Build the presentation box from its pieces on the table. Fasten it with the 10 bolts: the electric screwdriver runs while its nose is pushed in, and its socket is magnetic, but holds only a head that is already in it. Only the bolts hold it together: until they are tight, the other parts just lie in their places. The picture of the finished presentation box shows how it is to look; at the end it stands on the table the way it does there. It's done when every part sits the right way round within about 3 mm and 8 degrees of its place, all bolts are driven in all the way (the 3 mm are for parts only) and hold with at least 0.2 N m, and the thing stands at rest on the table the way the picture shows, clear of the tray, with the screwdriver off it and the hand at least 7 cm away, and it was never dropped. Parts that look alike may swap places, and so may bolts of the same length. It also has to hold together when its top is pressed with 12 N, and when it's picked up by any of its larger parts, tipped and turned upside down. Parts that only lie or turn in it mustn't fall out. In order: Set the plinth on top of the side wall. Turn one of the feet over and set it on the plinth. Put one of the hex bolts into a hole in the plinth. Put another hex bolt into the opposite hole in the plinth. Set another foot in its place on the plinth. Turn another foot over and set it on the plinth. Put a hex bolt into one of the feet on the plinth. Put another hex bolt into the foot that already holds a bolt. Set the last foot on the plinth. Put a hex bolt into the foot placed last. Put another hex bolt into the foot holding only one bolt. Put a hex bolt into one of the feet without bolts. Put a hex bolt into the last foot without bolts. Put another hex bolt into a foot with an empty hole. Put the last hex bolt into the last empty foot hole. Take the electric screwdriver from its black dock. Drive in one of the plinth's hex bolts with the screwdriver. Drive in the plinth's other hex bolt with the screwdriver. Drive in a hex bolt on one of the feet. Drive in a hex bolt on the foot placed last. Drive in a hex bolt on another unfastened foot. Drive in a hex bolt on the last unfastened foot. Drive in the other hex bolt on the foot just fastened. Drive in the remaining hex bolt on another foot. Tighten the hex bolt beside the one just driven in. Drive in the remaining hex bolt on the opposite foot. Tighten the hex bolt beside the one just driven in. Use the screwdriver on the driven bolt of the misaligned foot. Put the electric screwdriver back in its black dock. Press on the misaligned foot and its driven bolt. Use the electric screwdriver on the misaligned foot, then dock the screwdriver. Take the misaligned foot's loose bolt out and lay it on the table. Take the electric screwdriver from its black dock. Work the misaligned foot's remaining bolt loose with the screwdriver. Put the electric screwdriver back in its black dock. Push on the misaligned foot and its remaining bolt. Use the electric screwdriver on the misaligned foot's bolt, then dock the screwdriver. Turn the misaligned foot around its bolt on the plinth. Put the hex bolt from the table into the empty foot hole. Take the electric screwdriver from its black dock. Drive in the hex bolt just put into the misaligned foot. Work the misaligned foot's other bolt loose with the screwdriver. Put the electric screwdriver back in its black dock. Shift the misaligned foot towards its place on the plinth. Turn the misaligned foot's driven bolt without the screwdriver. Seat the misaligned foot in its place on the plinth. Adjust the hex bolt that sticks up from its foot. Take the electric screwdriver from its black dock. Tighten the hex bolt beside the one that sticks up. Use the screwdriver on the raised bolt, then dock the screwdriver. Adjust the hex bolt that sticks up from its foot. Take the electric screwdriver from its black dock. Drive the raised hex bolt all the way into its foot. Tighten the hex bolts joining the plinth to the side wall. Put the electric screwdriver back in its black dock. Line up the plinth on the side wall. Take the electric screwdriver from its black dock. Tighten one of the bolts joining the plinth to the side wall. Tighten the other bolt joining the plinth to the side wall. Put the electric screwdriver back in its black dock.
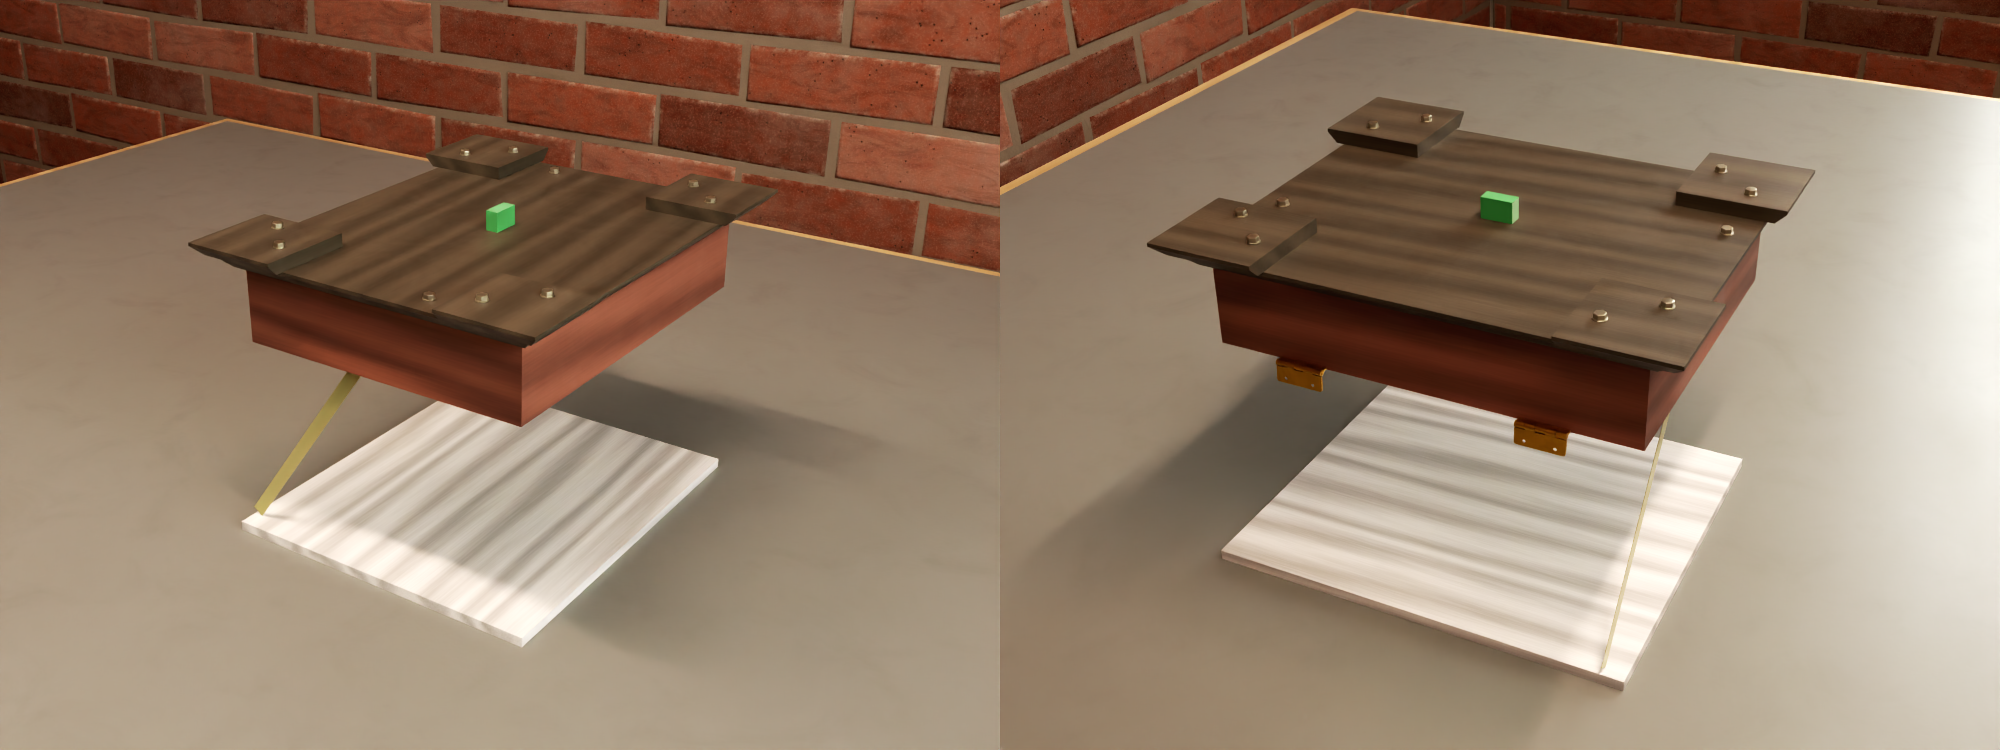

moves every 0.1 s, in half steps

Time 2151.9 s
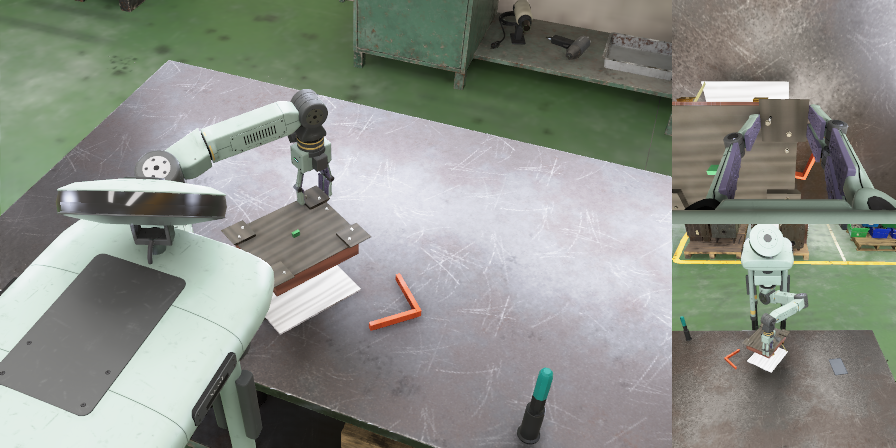C544 R480806602500600499581500558058e402759559

R500502500500500500509
hold
hold
hold
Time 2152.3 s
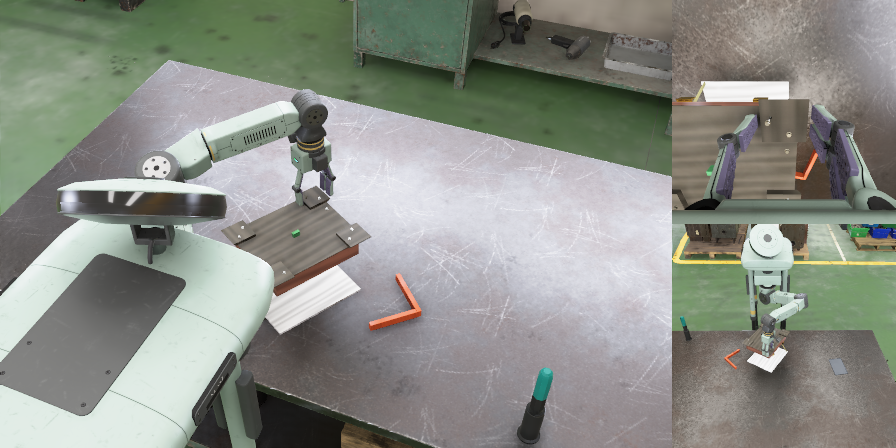C544 R480807602500600499581500558067e402759559

hold
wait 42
R500494500
R500488500
R500482498
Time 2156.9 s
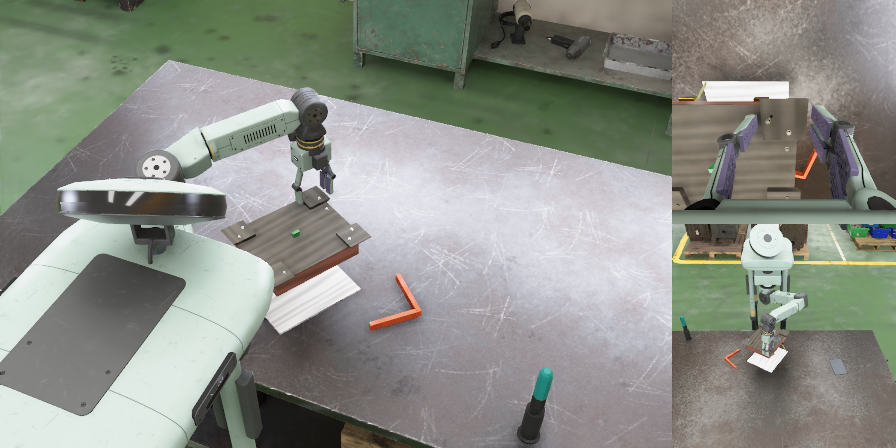C544 R480805602500600499581500558067e402758559

R500480498500500500460
R497482496500500500460
R495488495500500500460
R490494491500500500460
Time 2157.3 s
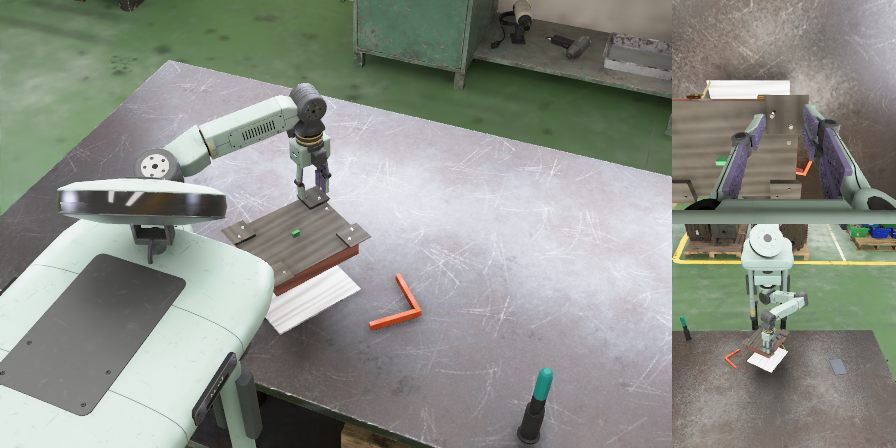C544 R480802602500600499581500558047e402756558

R490498491500500500468
R490500490
R490500491
R493500493
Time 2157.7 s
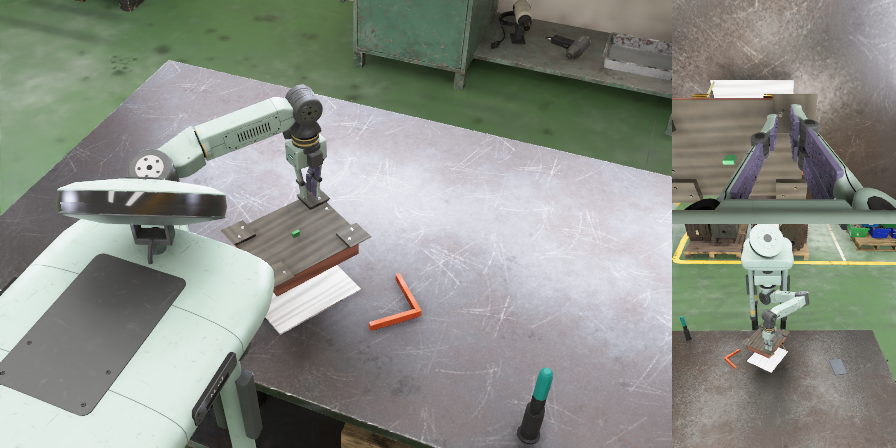C544 R478802600500600499581500558015e399756557

R495500495
R497500496
hold
R500500498
hold
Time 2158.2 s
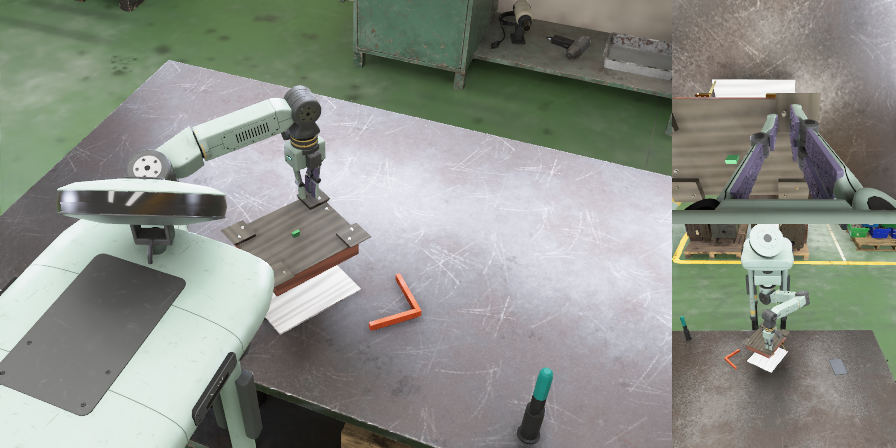C544 R477802599500600499581500558015e398756557

hold
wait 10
R500500500500500500497
R500502500500500500507
R500504500
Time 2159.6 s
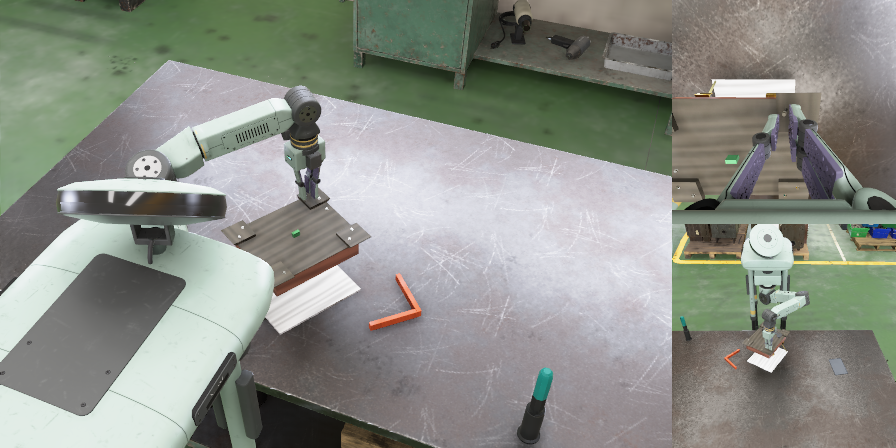C544 R477802599500600499581500558012e398756557

R500508500
R498508500
R498508500
R500506500
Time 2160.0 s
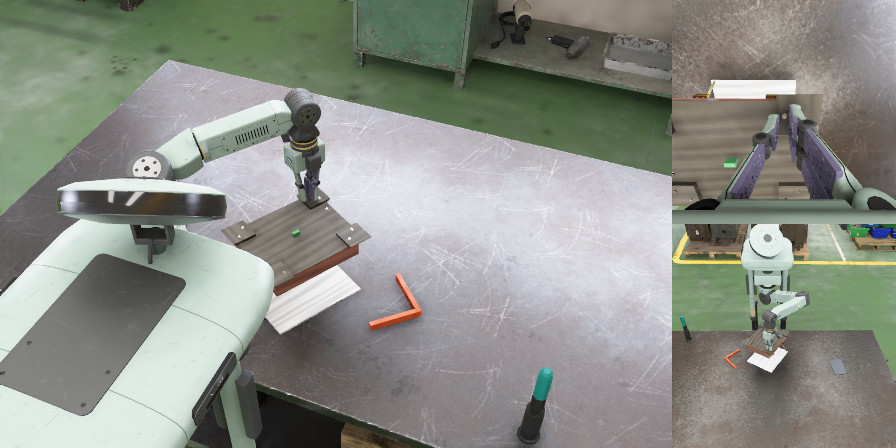C544 R477804599500600499581500558012e398757557

hold
R500502500
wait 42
R500500500502498500488
hold
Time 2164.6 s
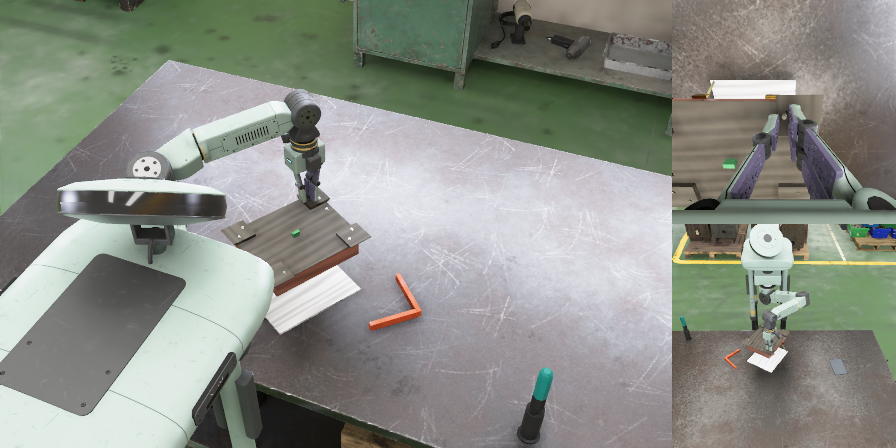C544 R477804599500600500581500559009e398757557

R500500500500500500500
hold
hold
hold
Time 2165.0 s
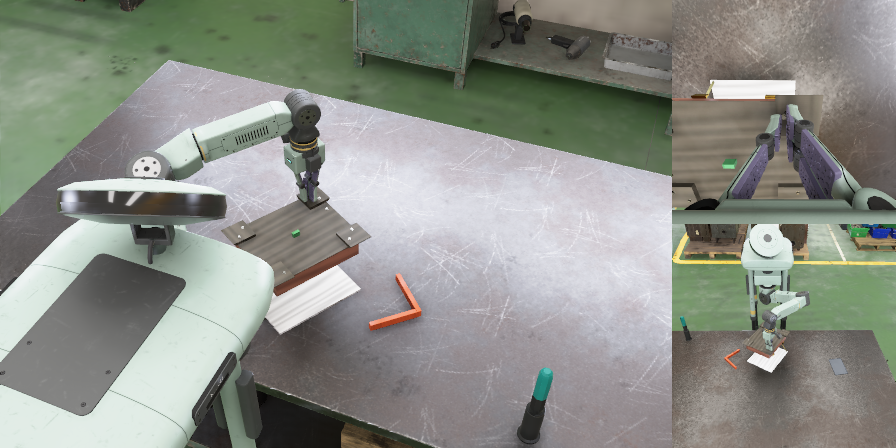C544 R477804599500600500581500559006e398757557

hold
hold
hold
hold
